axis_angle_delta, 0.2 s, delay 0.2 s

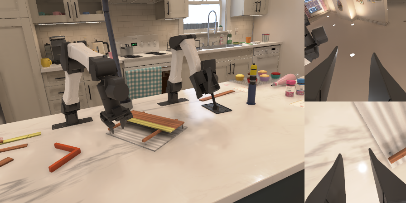R 425 -154 76, 1 18 -98, -10 98 18, 40. L 501 198 166, 58 -81 8, 71 55 44, 51. Camera 1169 -317 412, -88 38 -30, 41 91 -7

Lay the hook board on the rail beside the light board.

right position: 1.8 -8.1 -0.2; rotation: -0.12 0.00 -0.99 11.5
left position: 0.0 0.0 0.0
